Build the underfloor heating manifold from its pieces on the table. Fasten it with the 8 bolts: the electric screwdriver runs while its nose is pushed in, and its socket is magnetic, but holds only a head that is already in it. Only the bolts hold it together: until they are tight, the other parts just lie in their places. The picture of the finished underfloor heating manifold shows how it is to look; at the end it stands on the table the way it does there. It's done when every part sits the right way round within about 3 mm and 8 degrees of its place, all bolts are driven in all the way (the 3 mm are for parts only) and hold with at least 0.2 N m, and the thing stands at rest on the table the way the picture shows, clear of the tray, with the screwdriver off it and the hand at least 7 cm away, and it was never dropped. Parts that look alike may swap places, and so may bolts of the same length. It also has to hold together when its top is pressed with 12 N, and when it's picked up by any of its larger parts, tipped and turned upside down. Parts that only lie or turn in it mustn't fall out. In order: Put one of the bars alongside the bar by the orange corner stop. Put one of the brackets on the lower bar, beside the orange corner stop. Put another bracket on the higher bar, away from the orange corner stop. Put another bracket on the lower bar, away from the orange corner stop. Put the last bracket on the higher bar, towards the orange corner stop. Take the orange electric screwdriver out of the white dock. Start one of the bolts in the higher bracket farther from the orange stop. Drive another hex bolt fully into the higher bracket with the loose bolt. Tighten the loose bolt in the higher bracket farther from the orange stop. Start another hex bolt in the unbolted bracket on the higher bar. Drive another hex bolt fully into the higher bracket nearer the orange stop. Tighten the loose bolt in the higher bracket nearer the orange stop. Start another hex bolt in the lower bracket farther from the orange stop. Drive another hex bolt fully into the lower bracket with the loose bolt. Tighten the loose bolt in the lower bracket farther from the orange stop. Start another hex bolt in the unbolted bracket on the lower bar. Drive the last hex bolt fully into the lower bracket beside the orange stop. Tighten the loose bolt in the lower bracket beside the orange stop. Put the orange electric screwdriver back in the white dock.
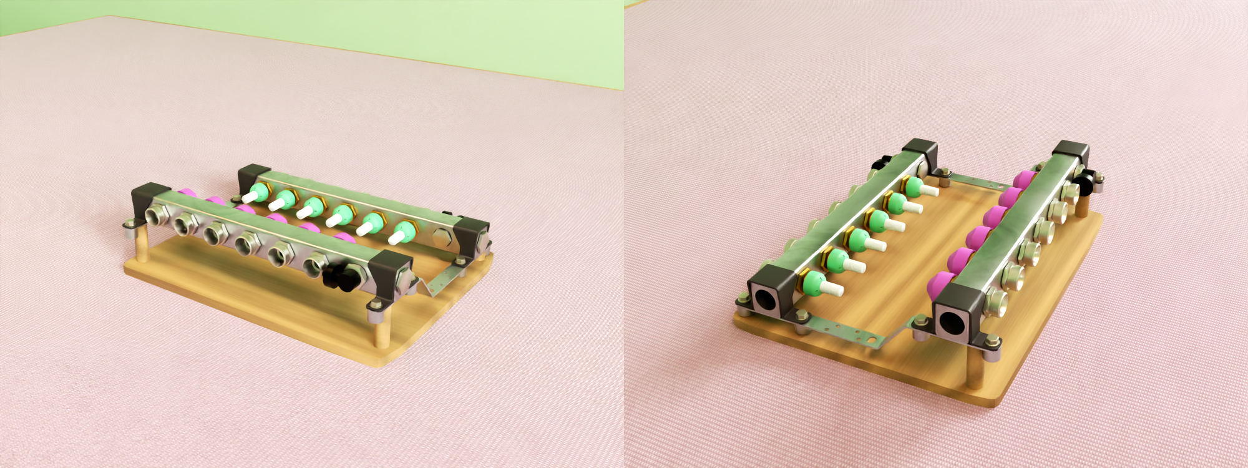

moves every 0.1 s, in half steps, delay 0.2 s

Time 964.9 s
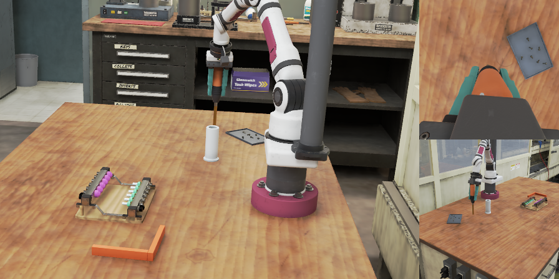C518 R515620740499596527600502497032

R585522554503554498500
R572518545503546498500
R550514532502534499500
R530508519502522499500
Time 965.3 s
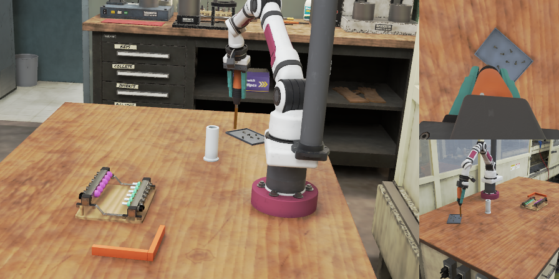C518 R532625752511596525590501457032

R515504509
hold
hold
hold
